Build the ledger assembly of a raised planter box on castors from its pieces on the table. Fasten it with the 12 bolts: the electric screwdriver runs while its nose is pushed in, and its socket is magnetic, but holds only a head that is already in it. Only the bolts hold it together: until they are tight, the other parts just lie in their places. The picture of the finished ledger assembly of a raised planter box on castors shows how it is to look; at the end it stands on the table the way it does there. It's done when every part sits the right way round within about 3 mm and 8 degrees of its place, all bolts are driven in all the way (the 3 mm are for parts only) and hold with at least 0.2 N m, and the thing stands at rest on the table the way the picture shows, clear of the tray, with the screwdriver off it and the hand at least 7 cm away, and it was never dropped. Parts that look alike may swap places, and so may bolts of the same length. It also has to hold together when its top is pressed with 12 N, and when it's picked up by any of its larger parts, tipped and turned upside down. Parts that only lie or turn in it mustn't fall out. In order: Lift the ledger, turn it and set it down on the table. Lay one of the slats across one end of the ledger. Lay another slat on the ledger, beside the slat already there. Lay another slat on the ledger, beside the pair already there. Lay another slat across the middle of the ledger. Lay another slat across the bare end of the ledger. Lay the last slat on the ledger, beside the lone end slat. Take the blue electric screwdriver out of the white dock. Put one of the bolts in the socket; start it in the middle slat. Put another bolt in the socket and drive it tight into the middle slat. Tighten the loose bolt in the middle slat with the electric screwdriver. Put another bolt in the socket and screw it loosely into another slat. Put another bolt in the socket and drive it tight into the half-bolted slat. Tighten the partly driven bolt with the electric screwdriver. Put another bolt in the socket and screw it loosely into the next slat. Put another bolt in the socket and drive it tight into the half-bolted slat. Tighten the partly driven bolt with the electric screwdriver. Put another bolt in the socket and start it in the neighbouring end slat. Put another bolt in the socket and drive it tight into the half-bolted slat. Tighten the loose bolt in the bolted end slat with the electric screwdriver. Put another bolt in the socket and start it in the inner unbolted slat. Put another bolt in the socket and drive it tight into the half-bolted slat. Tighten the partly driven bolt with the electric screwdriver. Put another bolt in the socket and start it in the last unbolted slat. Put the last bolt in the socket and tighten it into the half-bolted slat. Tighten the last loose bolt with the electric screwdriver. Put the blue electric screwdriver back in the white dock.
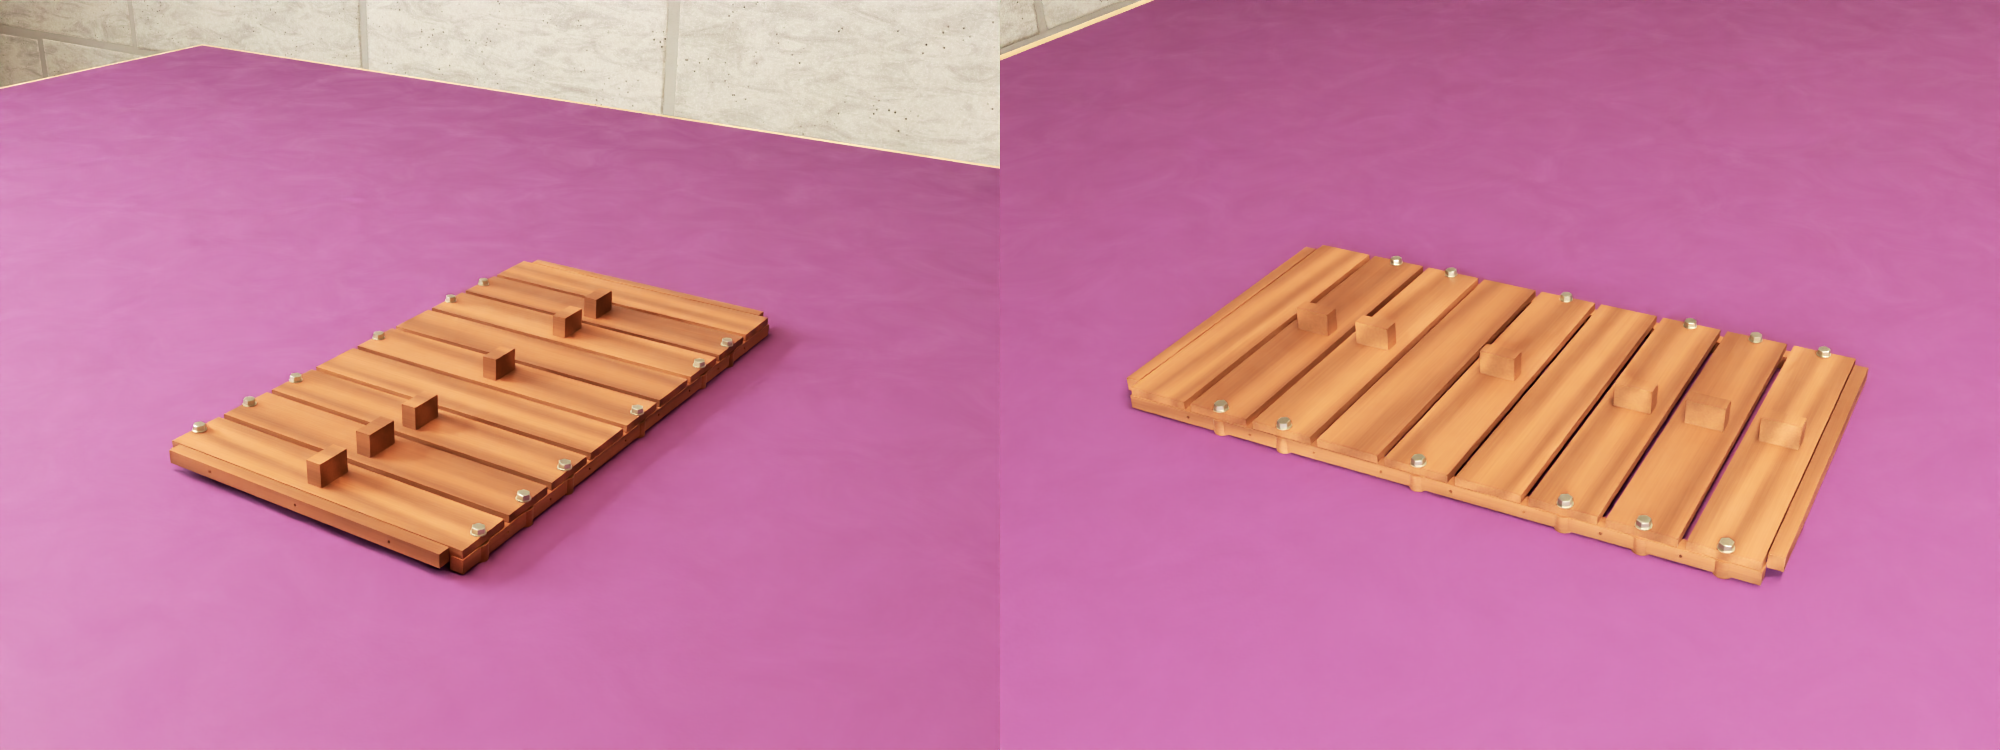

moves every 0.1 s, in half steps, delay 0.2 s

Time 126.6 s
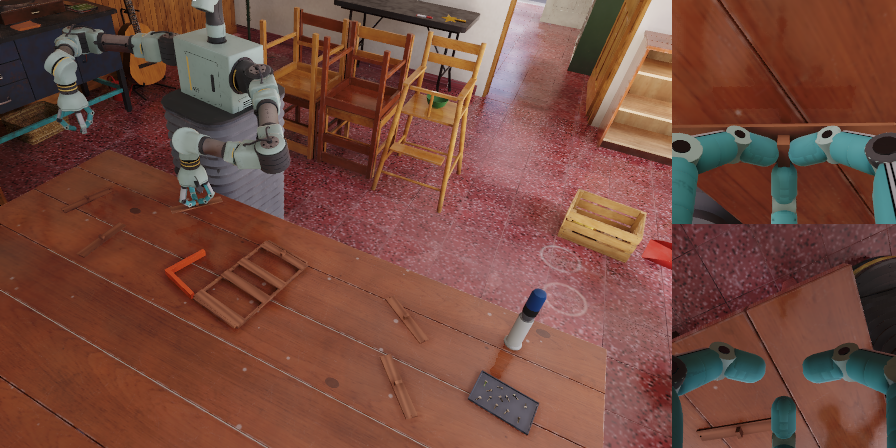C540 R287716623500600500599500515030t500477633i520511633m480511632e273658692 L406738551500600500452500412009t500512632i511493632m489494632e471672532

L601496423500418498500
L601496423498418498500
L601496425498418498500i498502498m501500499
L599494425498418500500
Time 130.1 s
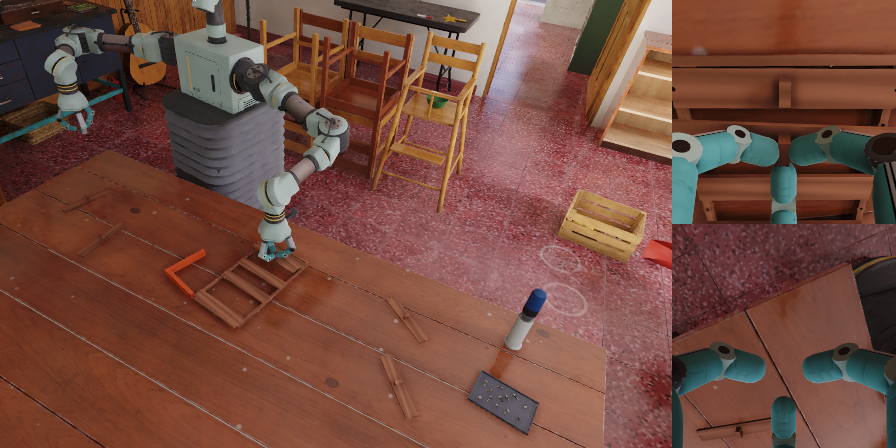C540 R287716622500600500599500515030t500477633i520511633m480511632e273658692 L474742498500600500599500490009t500512633i511494632m490494632e514665554

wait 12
Lm501500500
hold
hold
hold
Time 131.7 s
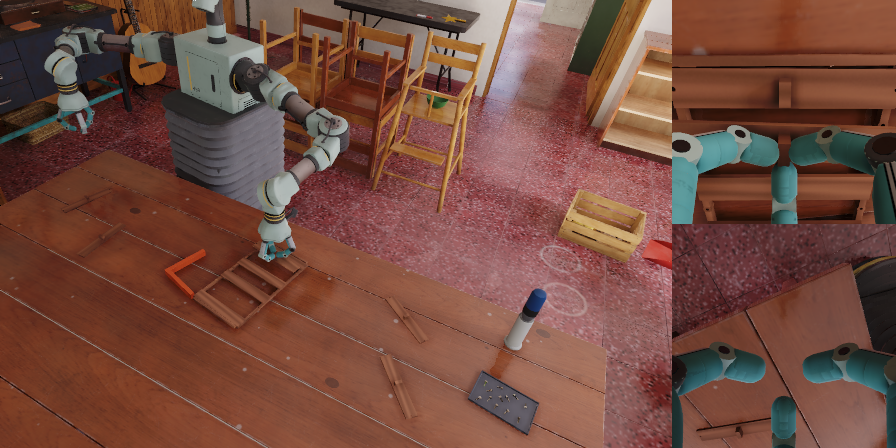C540 R287716622500600500599500515030t500477633i520511633m480511632e273658692 L474742498500600500599500490009t500512633i511494632m490494632e514665554

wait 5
Lm500500499
hold
hold
hold
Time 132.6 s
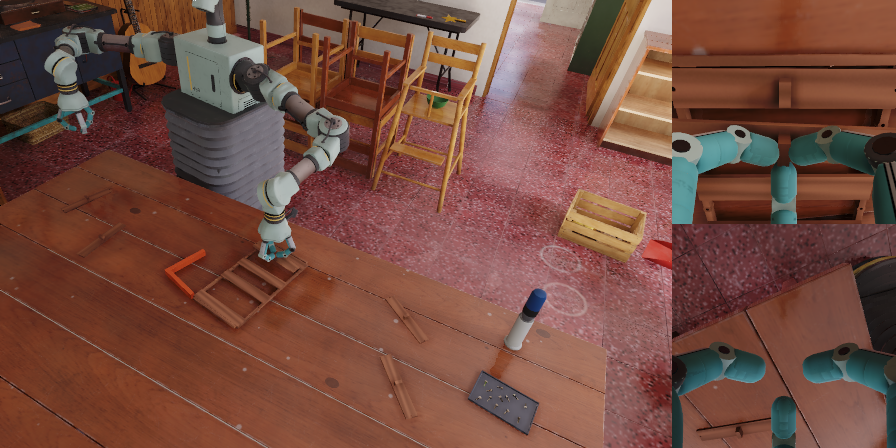C540 R287716622500600500599500515030t500477633i520511633m480511632e273658692 L474742498500600500599500490009t500512633i511494632m490494632e514665554

Lm501501499
hold
hold
hold
Lt500498498m500500501
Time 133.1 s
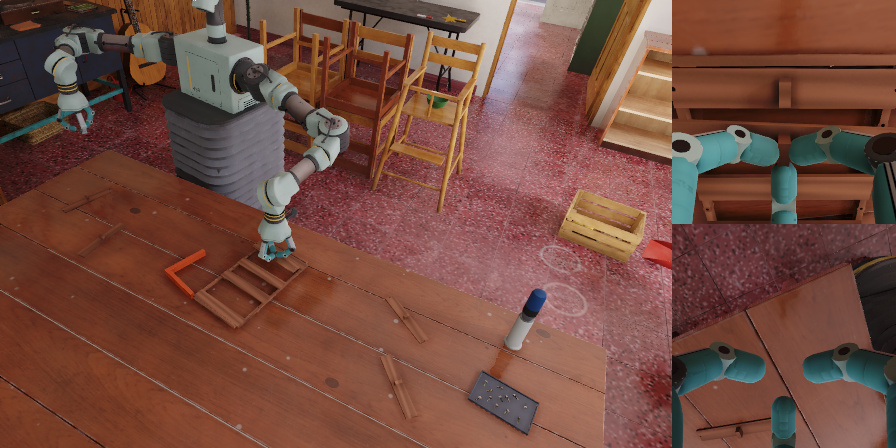C540 R287716622500600500599500515030t500477633i520511633m480511632e273658692 L474742498500600500599500490008t500512633i511494632m490494631e514665554

hold
hold
Lt500498499
Lm501500499
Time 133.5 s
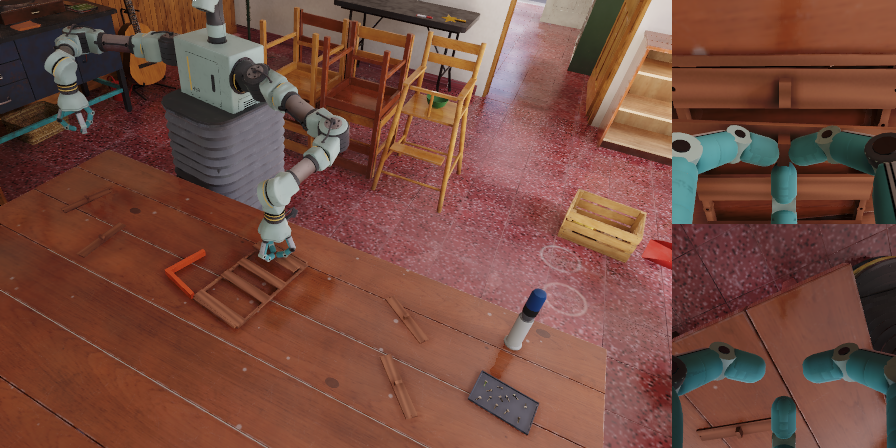C540 R287716622500600500599500515030t500477633i520511633m480511632e273658692 L474742498500600500599500490009t500512632i511494632m489494632e514665554

hold
hold
hold
hold
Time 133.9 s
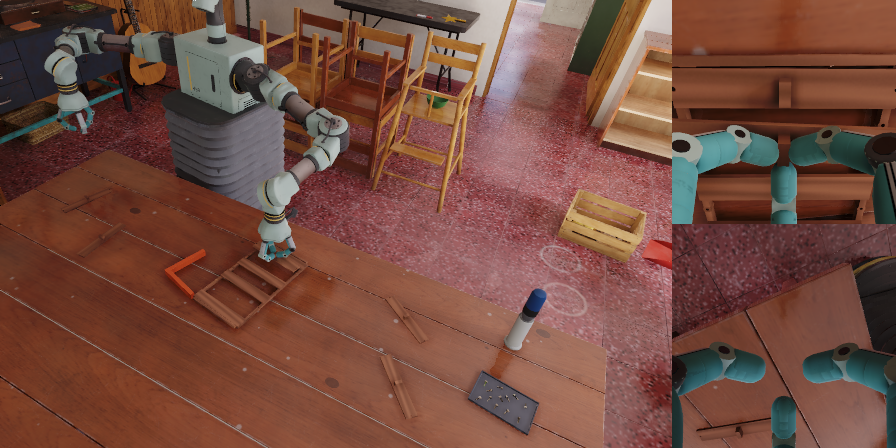C540 R287716622500600500599500515030t500477633i520511633m480511632e273658692 L474742498500600500599500490009t500512632i511494632m490494632e514665554

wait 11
Lm499500500
hold
hold
Lm501501499
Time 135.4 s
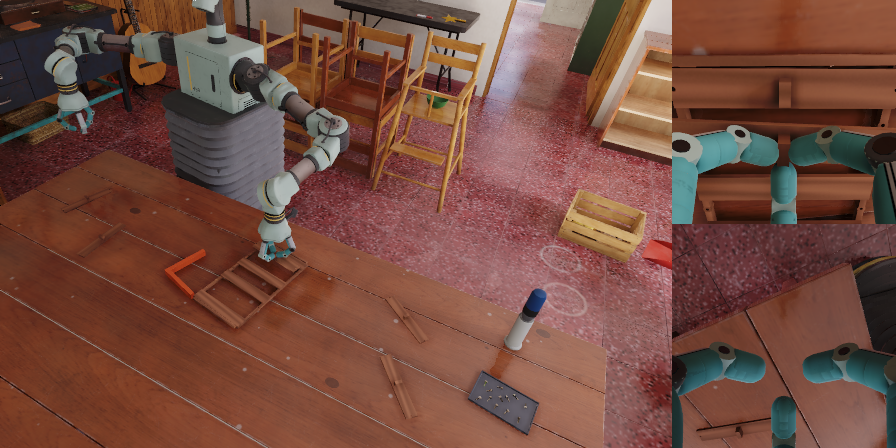C540 R287716622500600500599500515030t500477633i520511633m480511632e273658692 L474742498500600500599500490009t500512632i511494632m489494632e514665554

hold
hold
hold
hold
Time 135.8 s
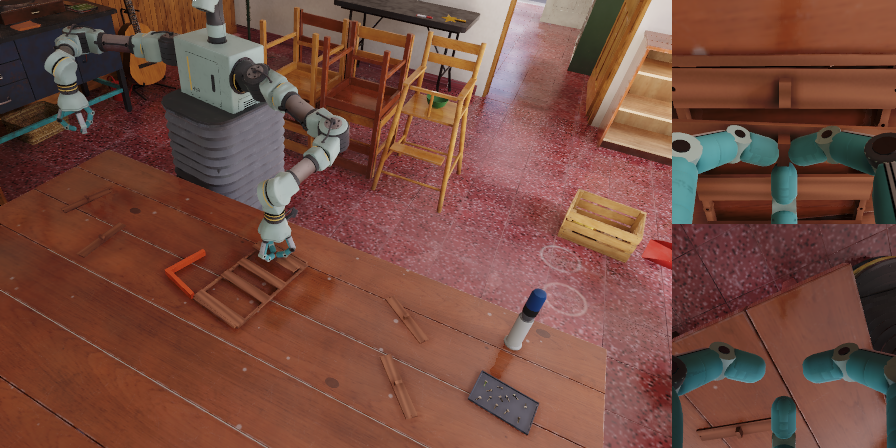C540 R287716622500600500599500515030t500477633i520511633m480511632e273658692 L474742498500600500599500490009t500512632i511494632m489494632e514665554

L501502504500498500500
L501510504500494498500m500500501
L501518504499492496500
L500522502499492496500
L500520502m501501499e490502491
L500514502500496498500
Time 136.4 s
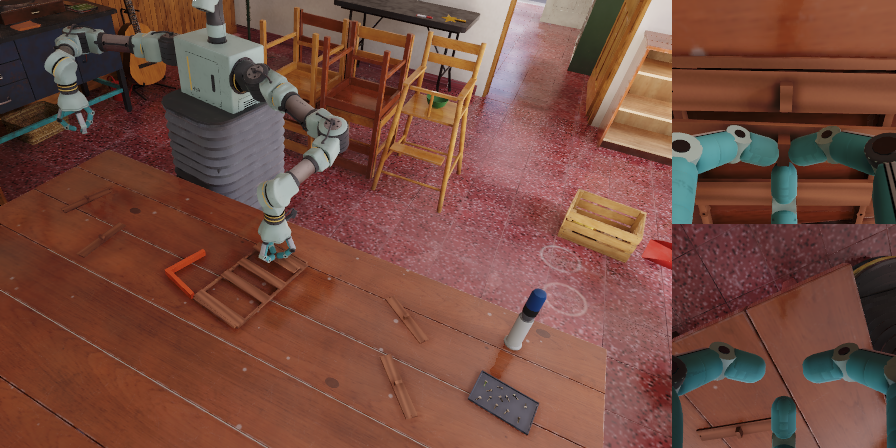C540 R287716623500600500599500515030t500477633i520511633m480511632e273658692 L474744498501600500600499492009t500512632i511494632m489494632e514666553

L500506502m501500500
hold
Lt500499500i499501500
Lt500501500i501500500m499500500
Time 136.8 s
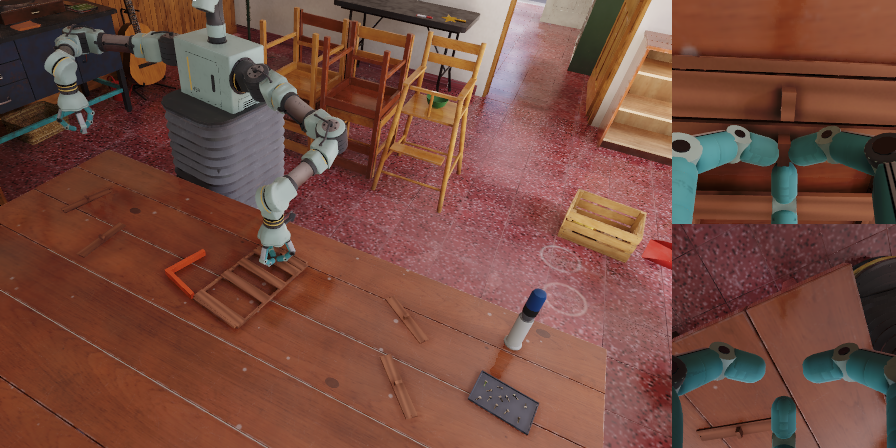C540 R287716622500600500599500515030t500477633i520511633m480511632e273658692 L474747498502600500600498495009t500512632i511494632m489494632e513666552

Lt500503500i502499500m498499500
Lt500504500i503498500m496498500
Lt500505500i504498500m496498500
hold
Lm498499500
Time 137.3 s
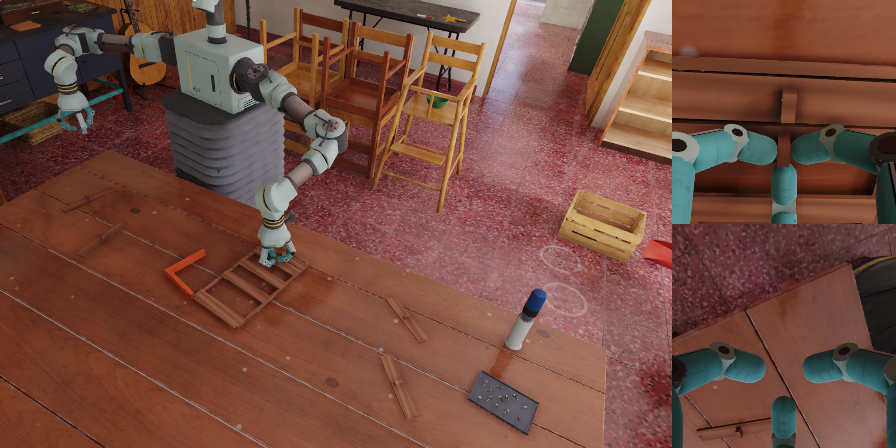C540 R287716622500600500599500515030t500477633i520511633m480511632e273658692 L474747498502600500600498495014t500515632i513493632m487493632e513666552

Li501499501
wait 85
L500494502
L500490502
L500480502
L496468503500502500500
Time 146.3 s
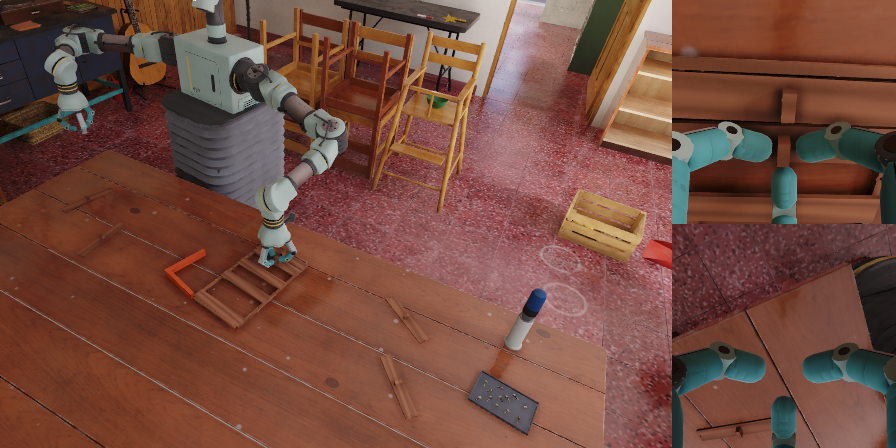C540 R287716622500600500599500515030t500477633i520511633m480511632e273658692 L474747498502600500600498495020t500518632i516491633m485491632e513666552

L485458505500506500500
L467456507500510500500
L443462509500518500500m499499500
L417472512500524500500
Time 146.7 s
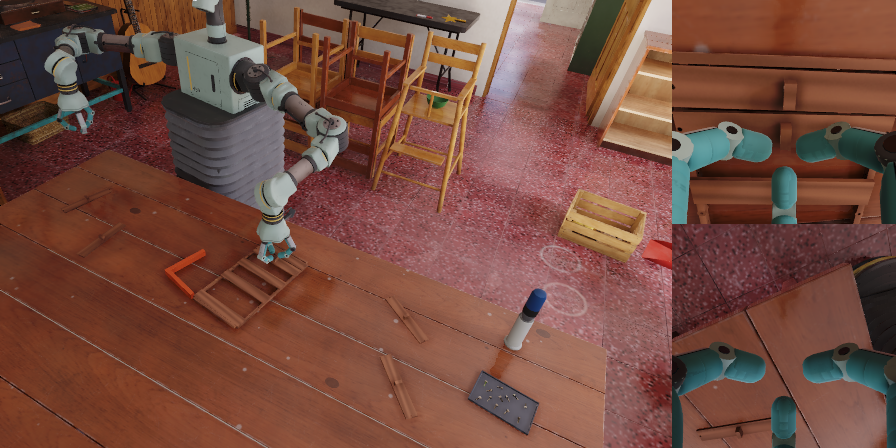C540 R287716622500600500599500515030t500477633i520511633m480511632e273658692 L473742498502600500600498493020t500518632i516491633m485491632e514665553

L397482513500530500500t500501500i501500500
L383488517500534502500
L377490518500538502500i501499500m499500500
L373490519500538502500
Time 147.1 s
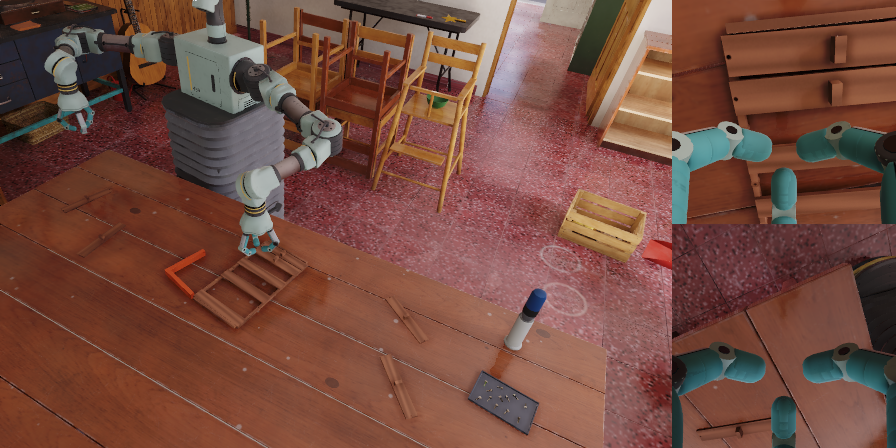C540 R287716623500600500599500515030t500477633i520511633m480511632e273658692 L459738500502600499598498479021t500519632i516491633m484491632e509666549

L373492519502538500500t500501500
L371492519502538500500
L371492519500538500500i501500500m499499500
L371492519500538500500
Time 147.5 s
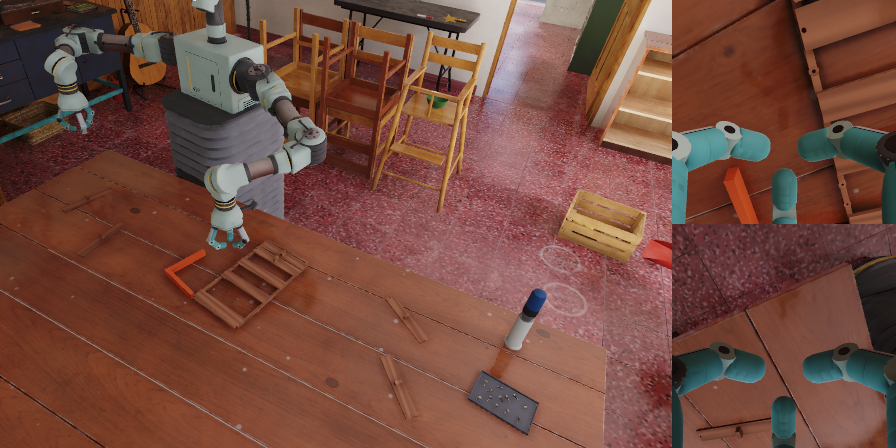C540 R287716623500600500599500515030t500477633i520511633m480511632e273658692 L437737503501600500590499457023t500519632i517490633m483491632e498669542

L373492519500538502500t500501500
L375492518500538502500
L375494518500538502500
L376494520500538500500
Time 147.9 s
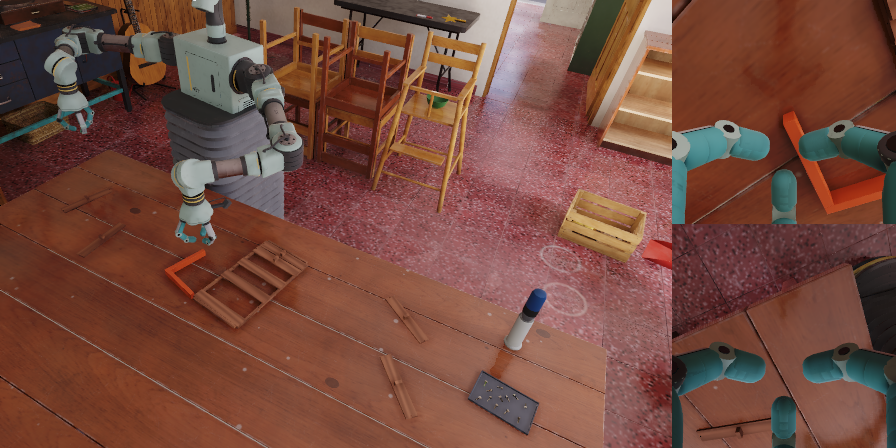C540 R287716623500600500599500515030t500477633i520511633m480511632e273658692 L415736505501600500578499438024t500520632i517490633m482490633e481671535

L375494518500536500500t500501500i501499500m499500500
L375492518500536500500
L375492518500538502500m499499500
L375492518500538502500
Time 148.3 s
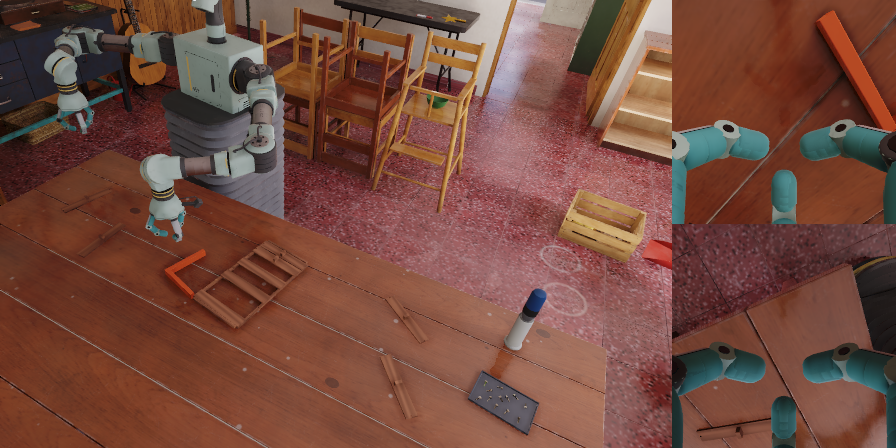C540 R286716623500600500599500515030t500477633i520511633m480511632e273658692 L393735509501600500563499422026t500521632i518490633m482490633e462671530

L377494518500538502500t500501500i501500500
L377494518498538502500
L378492520498538502500i501499500m499500500
L376492522498538502500
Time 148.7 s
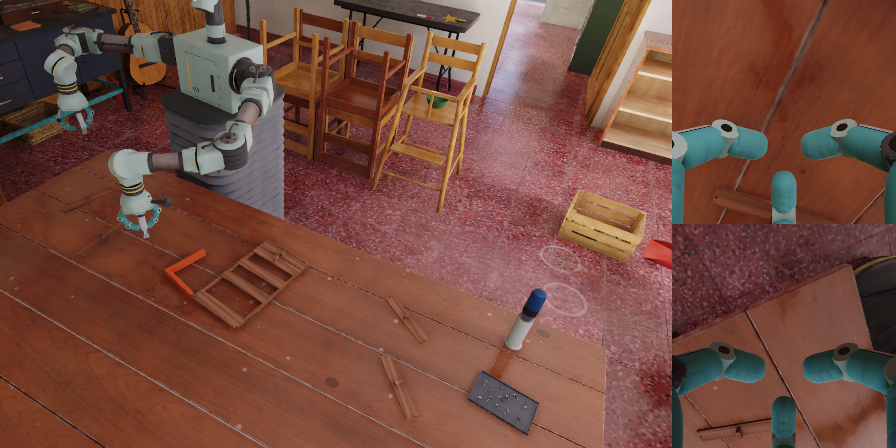C540 R286716623500600500599500515030t500477633i520511633m480511632e273658692 L371735511501600500543500410027t500522632i519489633m481489633e442670530

L380496520500536502500t500501500
L388504518500534502500
L405510514500528502500
L429518510498522500500
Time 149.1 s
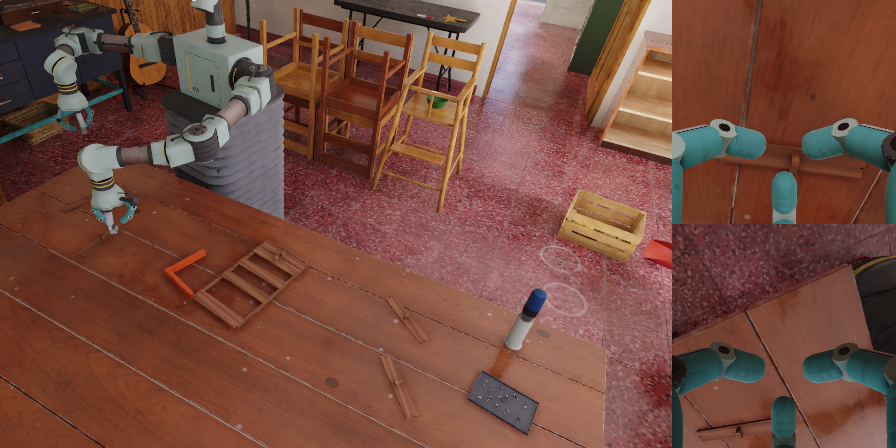C540 R286716623500600500599500515030t500477633i520511633m480511632e273658692 L350734515500600500522500402029t500523632i519489633m480489633e420669536

L456522505498514500500
L480524503
L496516501
L502508502
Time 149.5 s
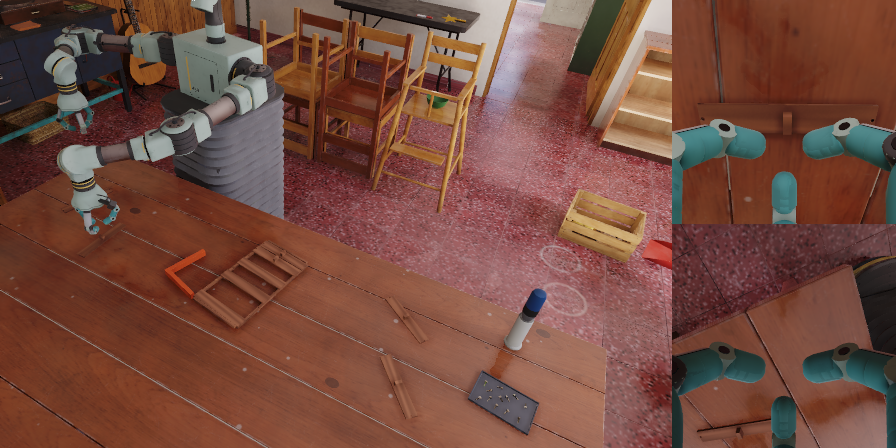C540 R286716623500600500599500515030t500477633i520511633m480511632e273658692 L337738516501600500510500400029t500523632i519488633m480489633e402669545

hold
hold
hold
hold
hold
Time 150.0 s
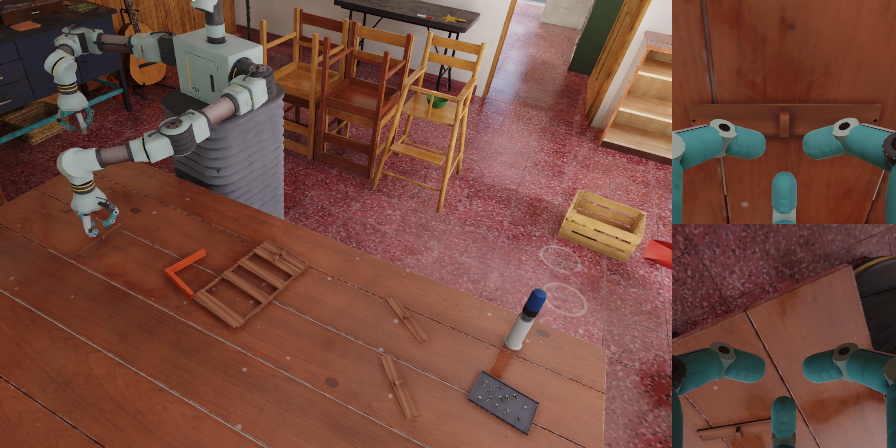C540 R286716623500600500599500515030t500477633i520511633m480511632e273658692 L337740516500600500509500400029t500523632i519488633m480489633e400671546

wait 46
L504502501
L504508501
L503518504t500499500i498501499m502501499
L503528504t500498499i497502498m503501498
L502534502m503501499
